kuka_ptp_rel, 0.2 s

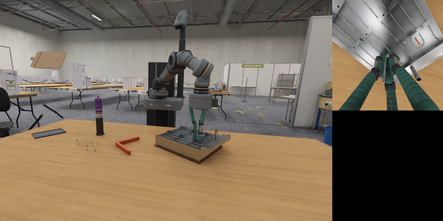R joints -22 -12 54 59 -23 81 -49, 603 322 835, -1 -1 -100, -86 51 1, 12. Torso joints 667. Base. Camera 1297 303 1086, -97 -18 -19, -19 98 2

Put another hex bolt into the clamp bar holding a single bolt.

PTP_REL {A1 -0.09, A2 0.10, A3 -0.34, A4 -0.40, A5 -0.35, A6 0.94, A7 -0.36}
